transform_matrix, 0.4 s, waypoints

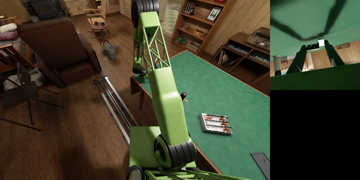R 718 -18 24, -1 -78 -62, 100 -3 2, 55. Base. Head 0 54. Camera 13 195 790, 59 0 -81, 0 -100 0
matrix: 0.037 0.999 -0.010 0.718 0.621 -0.030 -0.783 -0.018 -0.783 0.023 -0.622 0.024; gripper: 0.055
base: 0.000 0.000 0.000
head: -0.001 0.944

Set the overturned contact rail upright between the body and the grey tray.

matrix: -0.024 0.920 -0.391 0.695 0.731 -0.251 -0.635 -0.011 -0.682 -0.301 -0.666 0.104; gripper: 0.046
